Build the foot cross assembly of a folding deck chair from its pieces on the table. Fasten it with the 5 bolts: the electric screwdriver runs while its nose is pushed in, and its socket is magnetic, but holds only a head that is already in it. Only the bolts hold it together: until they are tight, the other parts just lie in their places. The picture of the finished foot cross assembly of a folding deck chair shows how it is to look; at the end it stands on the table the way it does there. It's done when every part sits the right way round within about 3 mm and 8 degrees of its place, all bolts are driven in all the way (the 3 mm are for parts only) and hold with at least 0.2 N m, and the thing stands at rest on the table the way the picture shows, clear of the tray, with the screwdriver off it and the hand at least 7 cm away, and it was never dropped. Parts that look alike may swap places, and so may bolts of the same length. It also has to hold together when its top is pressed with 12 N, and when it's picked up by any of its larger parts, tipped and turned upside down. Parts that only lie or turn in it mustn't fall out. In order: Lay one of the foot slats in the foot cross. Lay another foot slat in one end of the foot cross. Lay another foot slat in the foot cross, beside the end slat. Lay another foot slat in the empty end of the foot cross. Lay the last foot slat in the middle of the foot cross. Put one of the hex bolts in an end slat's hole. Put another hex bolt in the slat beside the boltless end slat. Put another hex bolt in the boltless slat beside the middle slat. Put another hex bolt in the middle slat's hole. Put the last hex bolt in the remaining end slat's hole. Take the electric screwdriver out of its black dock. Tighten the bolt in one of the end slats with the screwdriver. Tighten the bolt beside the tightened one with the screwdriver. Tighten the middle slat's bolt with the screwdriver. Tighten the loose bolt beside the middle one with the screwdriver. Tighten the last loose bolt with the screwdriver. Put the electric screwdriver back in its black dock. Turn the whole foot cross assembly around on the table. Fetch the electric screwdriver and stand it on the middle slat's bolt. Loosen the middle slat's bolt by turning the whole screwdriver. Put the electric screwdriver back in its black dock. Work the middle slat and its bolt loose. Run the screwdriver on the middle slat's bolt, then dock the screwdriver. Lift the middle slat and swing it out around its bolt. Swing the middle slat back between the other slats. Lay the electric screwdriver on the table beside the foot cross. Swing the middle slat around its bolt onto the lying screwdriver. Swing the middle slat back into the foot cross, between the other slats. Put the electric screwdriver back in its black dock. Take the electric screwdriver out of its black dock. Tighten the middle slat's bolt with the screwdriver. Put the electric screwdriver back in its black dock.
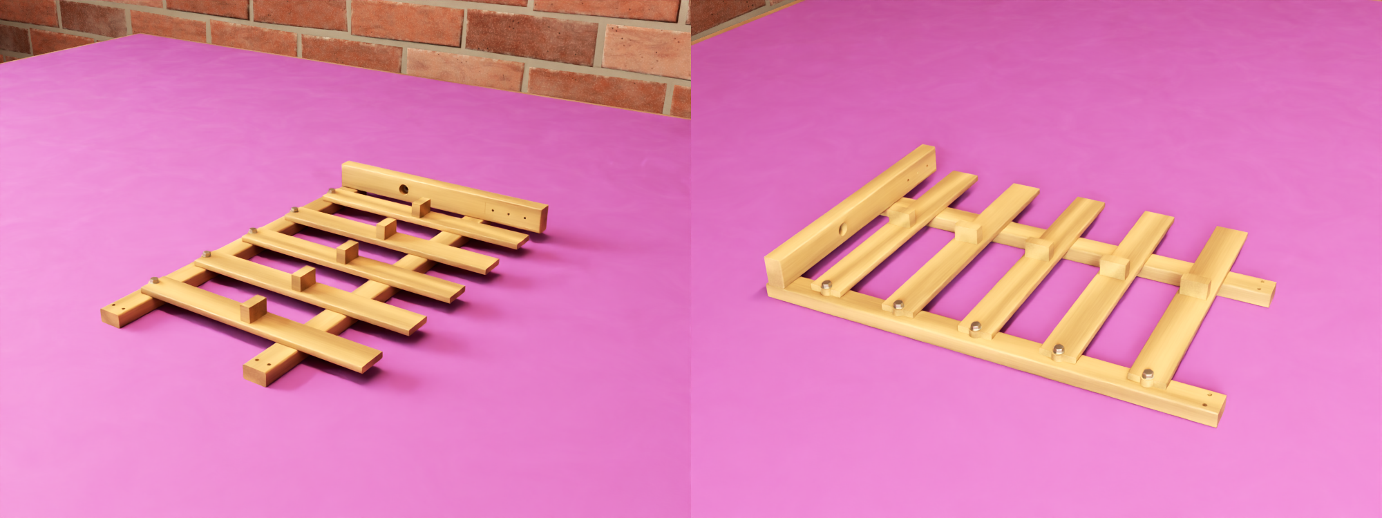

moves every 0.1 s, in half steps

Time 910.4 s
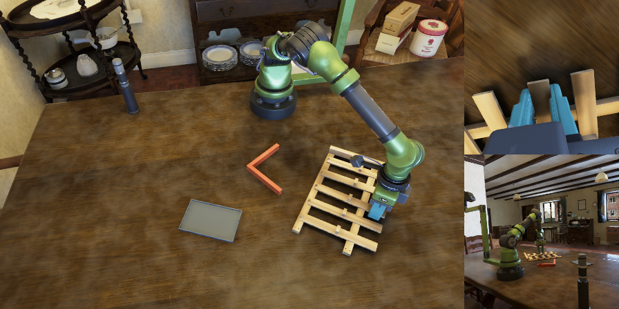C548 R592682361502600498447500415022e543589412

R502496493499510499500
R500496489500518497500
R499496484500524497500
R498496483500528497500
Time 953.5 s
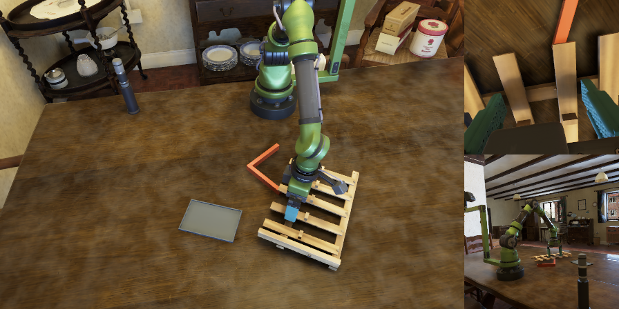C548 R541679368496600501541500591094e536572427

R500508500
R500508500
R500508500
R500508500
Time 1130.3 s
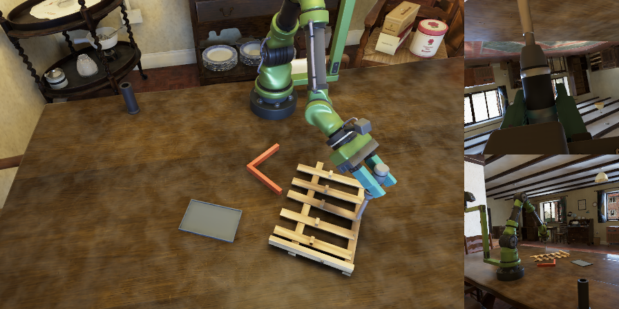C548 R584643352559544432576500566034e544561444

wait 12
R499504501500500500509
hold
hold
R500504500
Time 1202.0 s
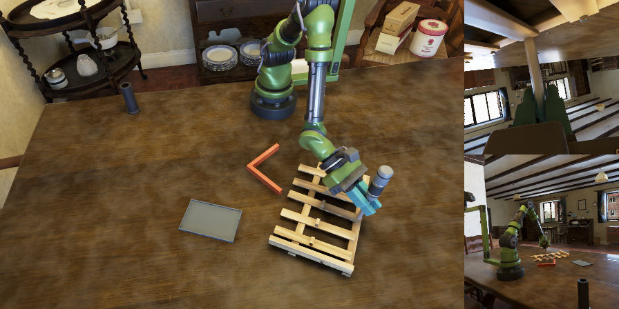C548 R584664352559543432576500565015e549571429

R500512500
R500512500500500500496
R500510500500500500509
R499510501
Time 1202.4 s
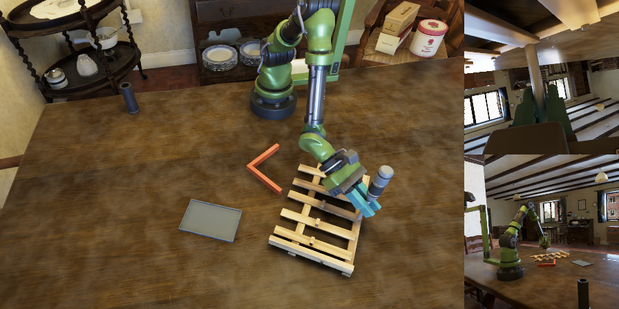C548 R584666352559543432576500565016e549572427

R499510501
R499510501
R500510500
R500510500
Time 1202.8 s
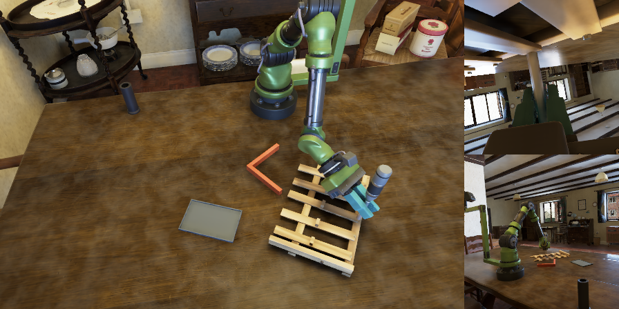C548 R584668352559543432576500565016e549573426

R501508501
R500508500
R501510499
R501510499
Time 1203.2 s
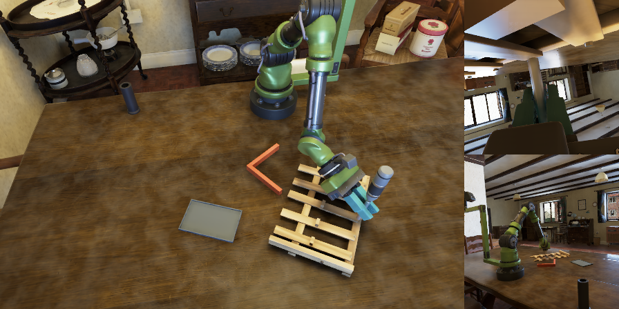C548 R584670352559543432576500565016e550575425

R500510500
R500506500
hold
hold
hold
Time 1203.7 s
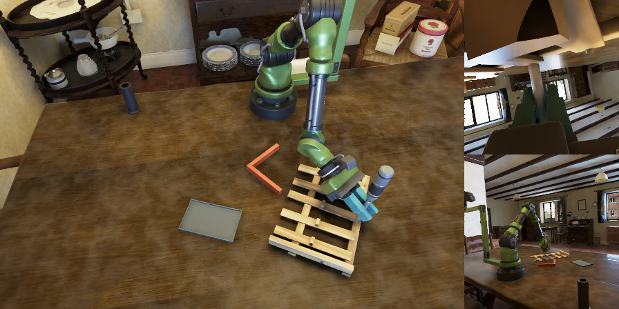C548 R584671352559543432576500565016e550576424

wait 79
R500500500500500500490
hold
hold
hold
hold
hold
hold
hold
hold
hold
hold
hold
hold
hold
hold
hold
hold
hold
hold
hold
hold
hold
hold
hold
hold
hold
hold
hold
hold
hold
hold
hold
hold
hold
hold
hold
hold
hold
hold
hold
hold
hold
hold
hold
hold
hold
hold
hold
hold
hold
hold
hold
hold
hold
hold
hold
hold
hold
hold
hold
hold
hold
hold
hold
hold
hold
hold
hold
R500502500499500499500
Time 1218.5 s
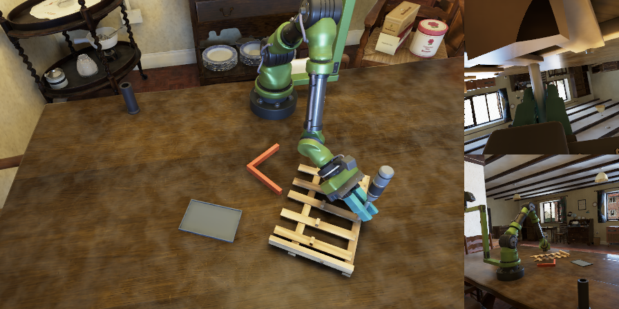C548 R584671352559543432576500565015e550576424

R499502499497500497500
R499502499499500496500
R500504500499500496500
R500504500497500497500
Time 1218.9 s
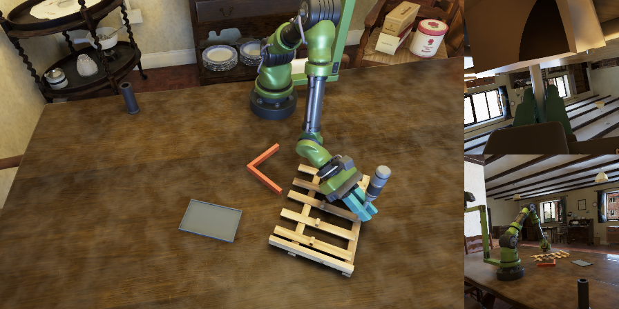C548 R584671352560541431576499565015e549576423

hold
R500504500
hold
hold
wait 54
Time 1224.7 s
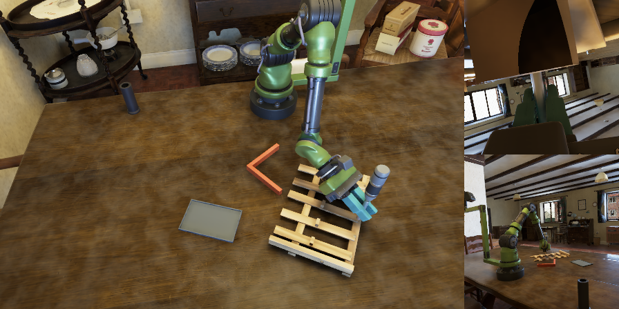C548 R584671352560540431576499565015e549577423

R501504501501498499500
R503504500501492499500
R503504500500486500500
R504504502500482500500
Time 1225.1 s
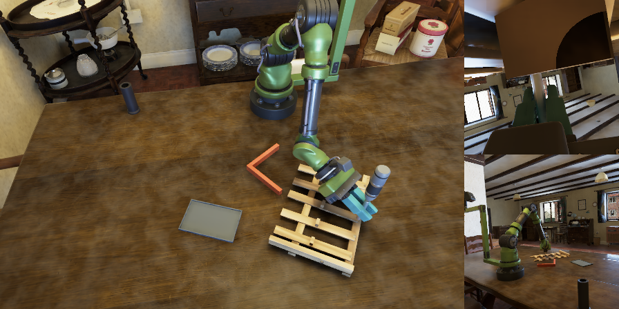C548 R584671352565540436571498571015e548577422

R503504503500480500500
R503504503500480500500
R501504504500482500500
R501504504500482500500
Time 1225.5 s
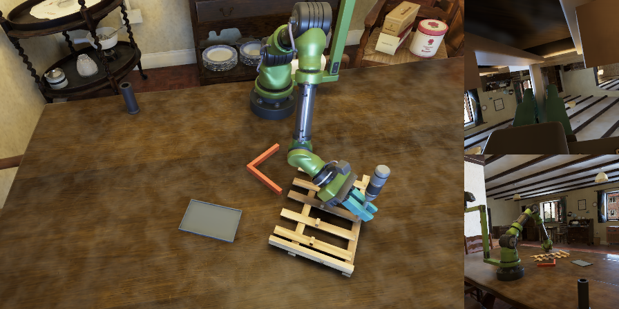C548 R585671353574539445560499580015e545579420

R501502504500482500500
R501502504501482501500
R501504504501482501500
R500504503500482500500
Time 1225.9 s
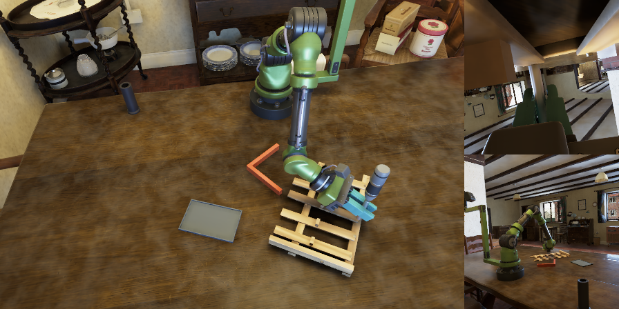C548 R585671354580539455550498587015e542581418

R500504503500484500500
R501504501501490501500
hold
hold
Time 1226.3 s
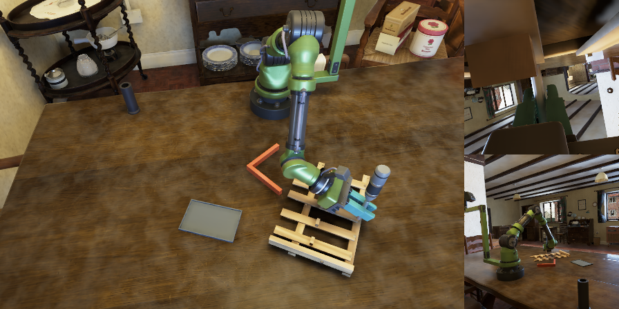C548 R585671354583540462543498591015e541582417

hold
hold
hold
hold
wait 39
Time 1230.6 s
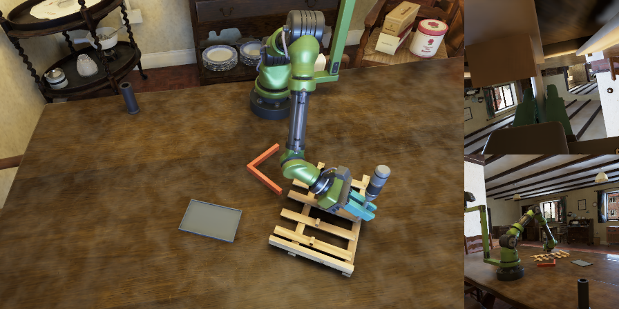C548 R585671354583540462543498591015e541582417

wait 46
R500506500
R500508500
R500510500500500500500
R501512501
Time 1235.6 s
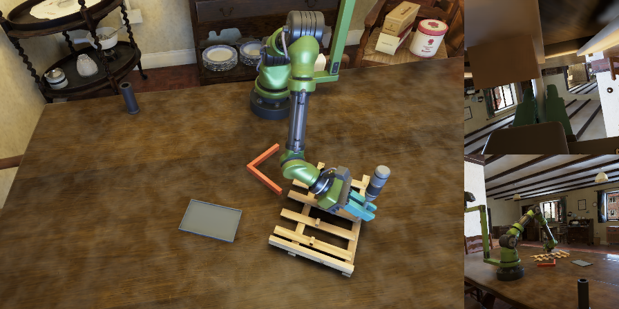C548 R585671354584539461542499591015e541582417

R500512503
R500512503
R499514501
R499514501
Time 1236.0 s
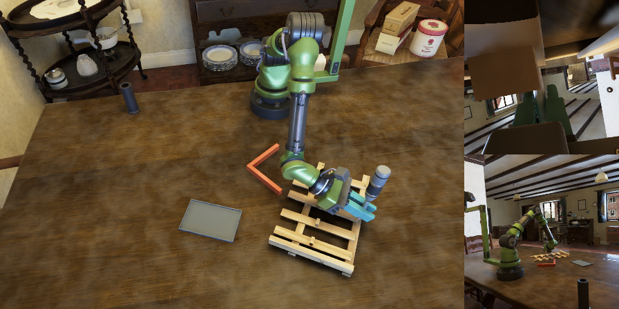C548 R585672354584539461542499591015e541583416

hold
R499514501
hold
hold
